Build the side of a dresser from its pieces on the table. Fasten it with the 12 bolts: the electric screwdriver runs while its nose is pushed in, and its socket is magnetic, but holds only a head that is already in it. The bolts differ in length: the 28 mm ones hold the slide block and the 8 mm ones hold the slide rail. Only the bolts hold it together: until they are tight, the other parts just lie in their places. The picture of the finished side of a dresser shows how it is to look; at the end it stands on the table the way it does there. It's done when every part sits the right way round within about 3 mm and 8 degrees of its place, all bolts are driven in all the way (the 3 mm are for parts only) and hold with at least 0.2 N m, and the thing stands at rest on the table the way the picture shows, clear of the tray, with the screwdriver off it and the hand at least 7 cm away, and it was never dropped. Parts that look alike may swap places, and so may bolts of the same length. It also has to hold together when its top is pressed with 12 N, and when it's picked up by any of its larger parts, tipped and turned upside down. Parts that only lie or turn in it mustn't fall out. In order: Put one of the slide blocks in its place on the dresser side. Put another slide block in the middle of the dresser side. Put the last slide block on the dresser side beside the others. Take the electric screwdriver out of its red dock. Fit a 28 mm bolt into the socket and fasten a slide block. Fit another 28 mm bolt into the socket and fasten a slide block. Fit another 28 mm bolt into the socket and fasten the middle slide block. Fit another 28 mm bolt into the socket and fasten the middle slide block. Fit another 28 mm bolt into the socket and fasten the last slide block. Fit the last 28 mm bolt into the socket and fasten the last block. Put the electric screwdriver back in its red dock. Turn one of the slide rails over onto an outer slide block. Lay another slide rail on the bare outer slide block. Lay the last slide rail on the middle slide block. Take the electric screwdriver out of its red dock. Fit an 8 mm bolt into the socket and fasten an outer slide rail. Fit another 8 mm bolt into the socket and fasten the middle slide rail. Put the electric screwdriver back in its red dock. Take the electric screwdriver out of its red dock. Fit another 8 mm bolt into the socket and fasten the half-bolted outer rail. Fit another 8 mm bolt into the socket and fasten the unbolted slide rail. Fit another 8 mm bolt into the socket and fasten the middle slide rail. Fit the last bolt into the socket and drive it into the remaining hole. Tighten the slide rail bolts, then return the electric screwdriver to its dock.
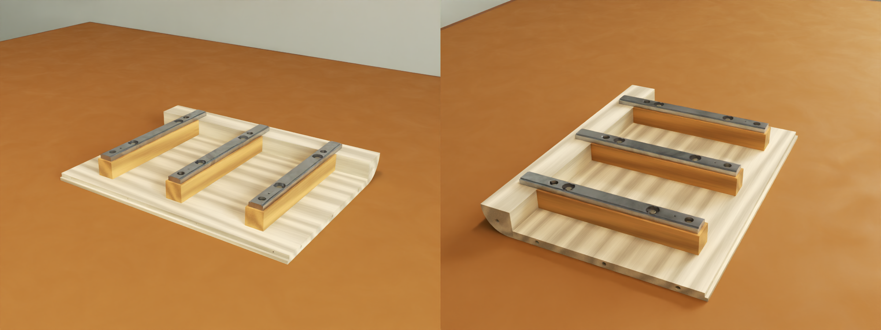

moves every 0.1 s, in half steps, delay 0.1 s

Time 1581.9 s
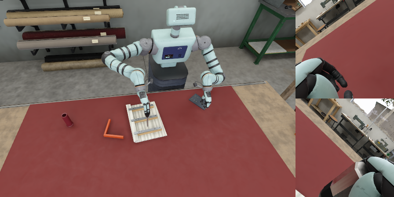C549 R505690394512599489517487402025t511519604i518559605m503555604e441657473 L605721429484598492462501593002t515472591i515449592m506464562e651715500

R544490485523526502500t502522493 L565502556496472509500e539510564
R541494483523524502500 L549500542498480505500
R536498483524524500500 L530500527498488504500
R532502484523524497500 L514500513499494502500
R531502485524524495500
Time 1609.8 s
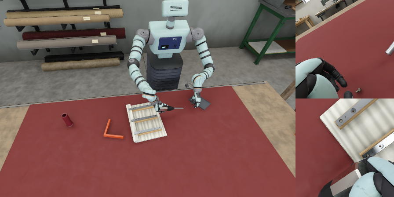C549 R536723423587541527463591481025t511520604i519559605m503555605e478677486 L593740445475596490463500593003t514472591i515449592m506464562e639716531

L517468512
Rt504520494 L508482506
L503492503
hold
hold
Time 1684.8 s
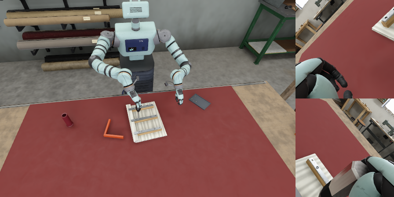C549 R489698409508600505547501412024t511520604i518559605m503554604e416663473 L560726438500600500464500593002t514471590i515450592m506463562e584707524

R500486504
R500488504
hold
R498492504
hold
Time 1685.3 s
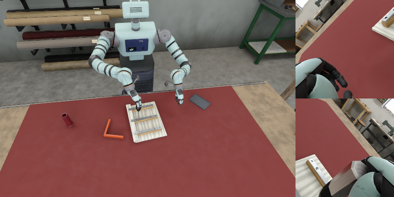C549 R489697409508600505547501412024t511520604i518559605m503554604e416662473 L560726438500600500464500593002t514471590i515450592m506463562e584707524

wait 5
R498496504
R498498504
hold
R499498502
hold
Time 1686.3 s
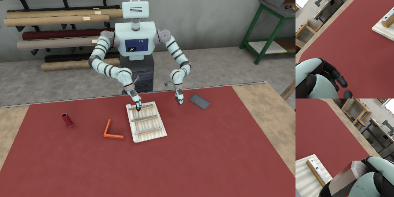C549 R489697409508600505547501412024t511520604i518559605m503554604e416663473 L560726438500600500464500593002t514471590i515450592m506463562e584707524

R498498504
hold
R497498503
hold
hold
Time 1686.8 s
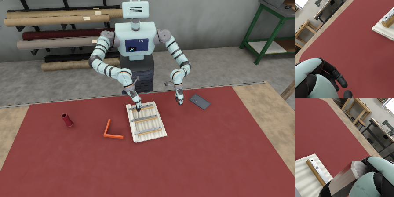C549 R489698409508600505547501412024t511520604i518559605m503554604e416663473 L560726438500600500464500593002t514471590i515450592m506463562e584707524

R498496504
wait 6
Rt503521494i499484495m501495498
R497496503499500502500t502519495i499485496m501496499
Rt502518495i498486496
R497498503497500503500t502517496i498487496
R497498503496500505500t502516496m500496499
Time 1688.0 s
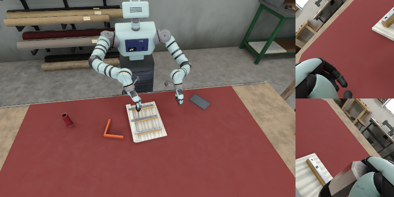C549 R489698409507600504547501412025t511520604i518559605m504555604e416663473 L560726438500600500464500593002t514471590i515450592m506463562e584707524

R495496502498500505500i499488497
R495498502498500505500t502516496m500497499
R497498503496500505500
Rt501515496i500488497
R498496504499500502500
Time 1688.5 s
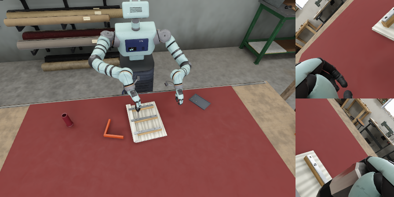C549 R488698409502600501547500412025t512519604i517559605m504554605e416663473 L560726438500600500464500593002t514471590i515450592m506463562e584707524

hold
hold
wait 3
Rt500514497
hold
hold
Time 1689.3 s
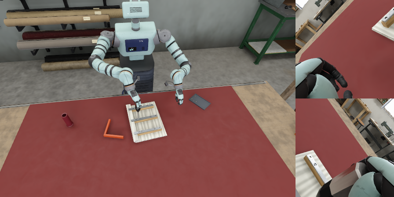C549 R488698409502600501547500412025t512519604i518559605m504554605e416662473 L560726438500600500464500593002t514471590i515450592m506463562e584707524

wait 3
R497498503
R497502503
R498508504
R499512502
R499514502
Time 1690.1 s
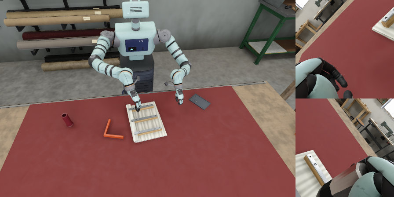C549 R488699409502600501547500412025t511519604i518559605m504554605e416663473 L560726438500600500464500593002t514471590i515450592m506463562e584707524

R497516503
R497518503
R497522501
Rt503515496i499489497
R497524501
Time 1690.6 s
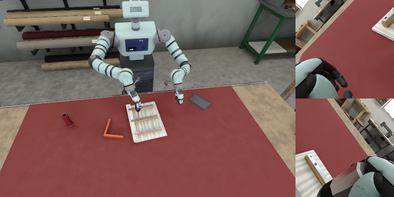C549 R488700409503600500547499412025t511519604i518559605m504554604e416664473 L560726439500600500464500593002t514471590i515450592m506463562e584707524

R498526499
hold
R497526501
hold
hold
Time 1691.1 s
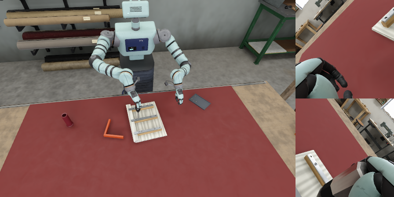C549 R488700409503600500547499412025t511519604i517559605m504554604e416664473 L560726439500600500464500593002t514471590i515450592m506463562e584707524

hold
hold
Re505536502
hold
hold
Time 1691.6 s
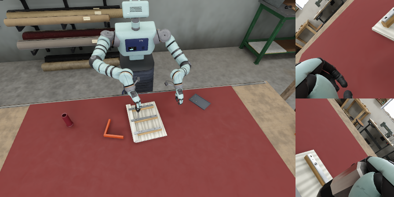C549 R488700409503600500547499412025t511519604i517559605m504554604e417666473 L560726439500600500464500593002t514471590i515450592m506463562e584707524

hold
hold
Rt503516496
R496514500t503521494i500485496m500495498
R495502502t503522493
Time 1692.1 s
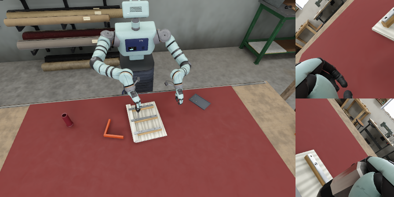C549 R488701409503600500547499412025t512519604i517559605m504554604e417667474 L560726439500600500464500593002t514471590i515450592m506463562e584707524

R497498503
R497498503
hold
Rt507520494i498484495m501493497
R495504506500500500500t514519495m501490497
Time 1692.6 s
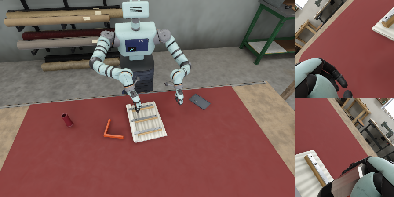C549 R488700409503600501548499412023t503522602i520559605m503557605e416667473 L560726438500600500464500593002t514471590i515450592m506463562e584707524

R493504510496500498500
R490508517491502496500t510520494m500492497
R486512527486502492500t512520494
R478512534481502489500t515520494m500490496
R476514538479502488500m500493498
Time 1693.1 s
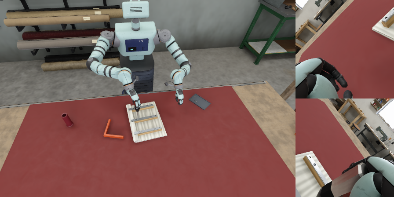C549 R487700412506600492548490413024t510521603i519559605m503555604e409669475 L560726438500600500464500593002t514471590i515450592m506463562e584707524

R478516538478500486500t505522493m500495498
R480518539476500485500i498483495m501497499
R481516537477500487500t501521493m501497499
R484514536479500488500
R486506531484498491500t500521494
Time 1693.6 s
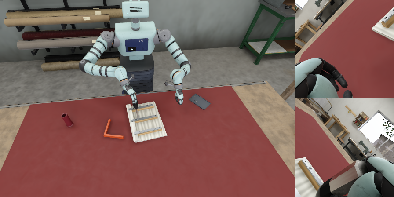C549 R481702421518594470544465418024t516520604i517560605m503553604e393678481 L560726438500600500464500593002t514471590i515450592m506463562e584707524

R488498521490498493500t499521494
R494494513495500496500
R498490505t499521493
R499488502
hold
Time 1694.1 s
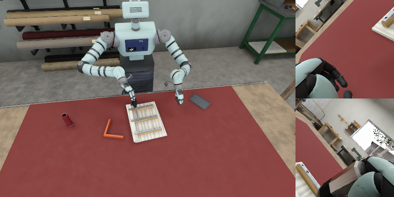C549 R479702425523589462542455421024t515520604i517560605m503553604e388682484 L560726438500600500464500593002t514471590i515450592m506463562e584707524

Rt500521493
hold
hold
R500496504498500499500
R500496504
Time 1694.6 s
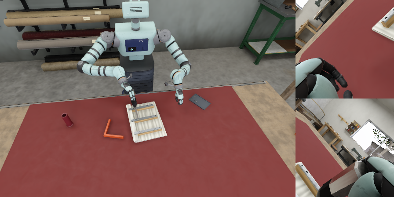C549 R479702425523589462542455421024t513520604i517560605m503553604e388682484 L560726438500600500464500593002t514471590i515450592m506463562e584707524

Rt501521493
hold
hold
Rt501522493
hold
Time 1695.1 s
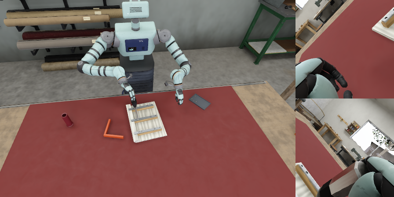C549 R479702425523589461542455422024t512520604i517560605m503554604e388682484 L560726438500600500464500593002t514471590i515450592m506463562e584707524

hold
hold
hold
hold
hold
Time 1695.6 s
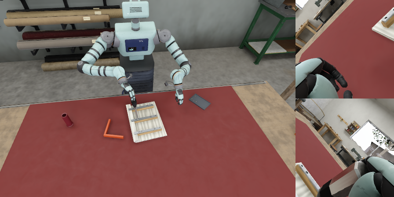C549 R479702425523589461542455422024t512520604i517560605m503554604e388682484 L560726438500600500464500593002t514471590i515450592m506463562e584707524

hold
hold
hold
hold
hold
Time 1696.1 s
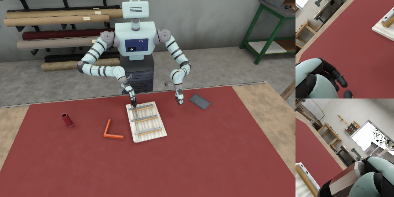C549 R479702425523589461542455422024t512520604i517560605m503554604e388682484 L560726438500600500464500593002t514471590i515450592m506463562e584707524

hold
Ri500484496
hold
hold
Rt501521493
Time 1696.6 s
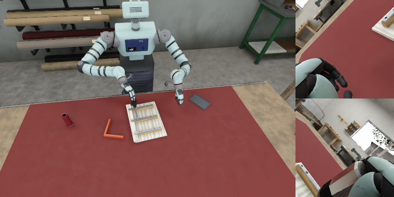C549 R479702425523589461542455422024t511520604i518560605m503554604e388682484 L560726438500600500464500593002t514471590i515450592m506463562e584707524

hold
hold
Rt503521493m500494497
R499492502 L498494504
R499482502502500501500t504521494 L498486504500502500500
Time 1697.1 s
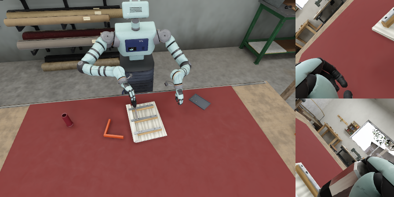C549 R479702425524589461542454422024t510520604i518559605m503554604e388682484 L560726438500600500464500593002t514471590i515450592m506463562e584707524

R499470502504502500500m501495498 L496480505500506500500e507488494
R501460498510506498500 L492476507499514502500
R501454494517508497500 L490478508499522502500
R500460491522512495500 L487484509498528504500
R497468492527516494500t504522493e522464486 L486492511498534504500
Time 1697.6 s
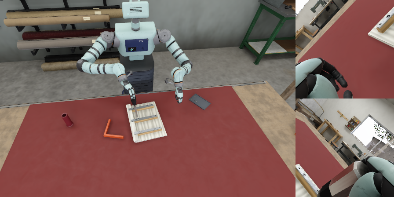C549 R479694424523592469538462415024t511520604i518559605m504554604e391675481 L558722439499600500476500597002t514471590i515450592m506463562e587705525

R494476493528518495500 L486496511500536504500
R493480492528520495500 L484496510500536504500
R491486491527522494500 L483498512499536506500
R486490492526524496500 L483498512499536506500
R484492493527524494500i498484495 L483498512500536504500
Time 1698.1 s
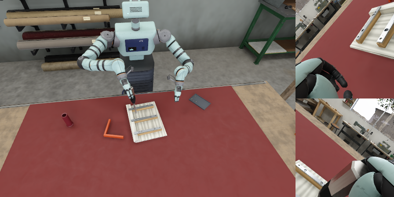C549 R478690422524596488521483404024t511520604i518559605m504554604e394669479 L554722442496600500507500600002t514471590i515450592m506463562e589704527

R482492492525522494500 L482498511500534504500
R480494491523522493500 L482496510502534505500
R479496493524524491500 L484494510503536503500
R478500495525524489500 L483494512503536503500
R477502496523524488500 L482494511502536505500
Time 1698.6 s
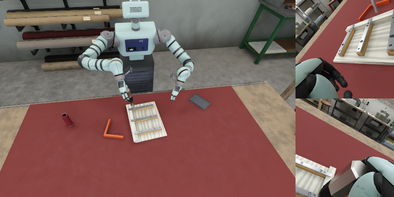C549 R473690419530595506499507400024t512520604i517560605m504554604e397665478 L550722444492600504540500592002t514471590i515450592m506463562e590704527

R474504499521526488500 L482494510502536505500
R473506501521526488500 L482494511503536503500
R472508503521524488500 L482496511503536503500e483500479
R470508504519526487500 L483496512503536503500
R469512506520526485500 L482496511503534503500
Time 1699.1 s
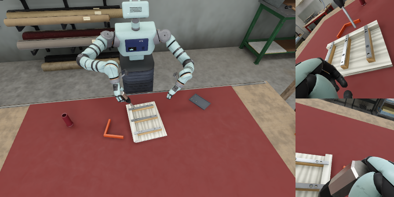C549 R467693419544588517478529407024t512520604i517560605m503554604e394664479 L545721447491599509569500573002t514471590i515450592m506463562e588703524

R470512508518526484500 L482496510504534502500
R470514508518526484500 L482498511504536502500
R469516510518526484500 L482496511504536502500
R468514512516526483500 L483496512504536502500
R468514516515526482500 L483496512504536502500
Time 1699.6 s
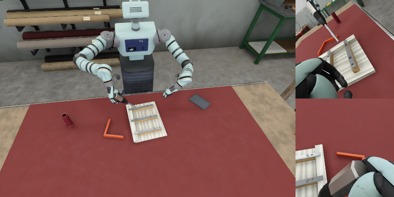C549 R460698421561577518462549422024t512520604i517560605m503554604e387666482 L540721450493599515589500545002t514471590i515450592m506463562e584700518

R471516520515526482500 L482496511504536502500
R472518518515526481500i500483495 L482496511504536502500
R474520519515526481500 L482496511504534500500
R475520522515526482500 L482496511504534500500
R474518523513528482500 L482496511504536500500
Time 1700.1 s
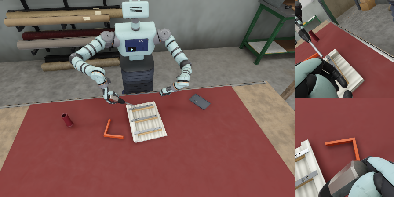C549 R452704425578562510455567441024t512520604i518560605m504554604e377669488 L536721453498598521599500513002t514471590i515450592m506463562e580696512

R475516526511528481500 L483498512504536500500
R476514529511526481500 L483498512504536500500
R478514530511526481500 L485496513504534500500
R481514529511526481500 L485496513504532500500
R484510526507524484500 L488498512503528499500
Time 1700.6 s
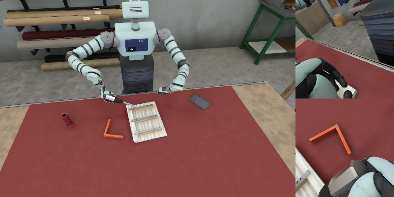C549 R446709431588546494455581461024t512520604i518560605m504554604e367671498 L531721456505597524598500479002t514471590i515450592m506463562e573691505

R488508521506518487500 L493500510501518498500
R493504516504510491500 L496500509501510498500
R498498510502504496500
hold
R501496503
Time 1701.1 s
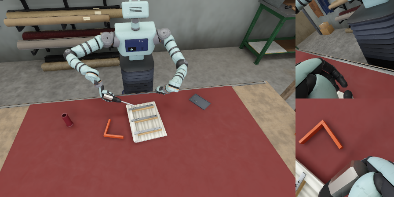C549 R443711435591537483459587472024t512520604i518560605m504554604e362671503 L529722458510596525593500464002t514471590i515450592m506463562e570689503

R501496503
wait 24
Rm500495499
hold
hold
hold
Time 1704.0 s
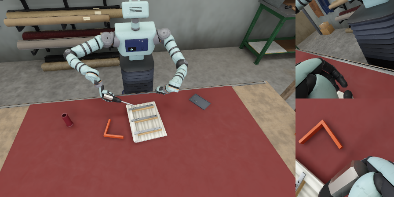C549 R443712435591538484459587472024t512520604i518560605m503554605e362671503 L530722457510596525593500464002t514471590i515450592m506463562e570689503

Rm501495498
Rt502521494
hold
hold
hold
hold
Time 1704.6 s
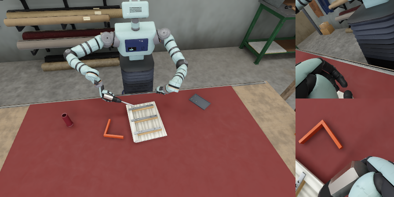C549 R443712435591538484459587472024t512520604i518560605m504554605e362671503 L530722457510596525593500464002t514471590i515450592m506463562e570689503

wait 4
Rt503521493
hold
R497492501
R489486495498496504500
R475478487496490509500
R457468474493484515500
R445460466492480518500
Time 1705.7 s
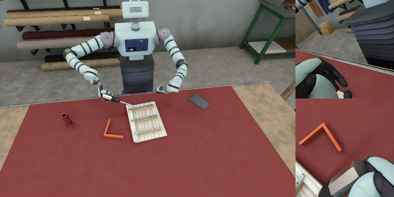C549 R440710433590540486457585469024t512521604i518560605m504555605e362670503 L530722457510596525593500464002t514471590i515450592m506463562e570689503

R440458467493476521500
R440460467492476523500
R443462466490476522500
R446466465489476524500
R447466467489476524500
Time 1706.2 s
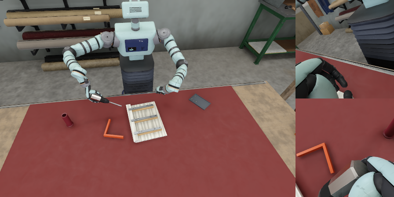C549 R424701424582557502450573453024t512521604i518560605m504555605e364665501 L529722457510596525593500464002t514471590i515450592m506463562e570689503

R444464468487476523500
R445462471487478523500
R446462474487478525500
R447460476487478525500
R447460476487478525500
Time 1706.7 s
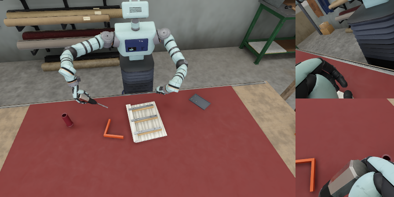C549 R407693415566574512449556435024t512521604i518560605m504555605e368661496 L529722457510596525593500464002t514471590i515450592m506463562e570689503

R447462476485478524500
R448464479485480524500
R446464482485480524500
R445460486483480523500t504520494
R446456489482480525500
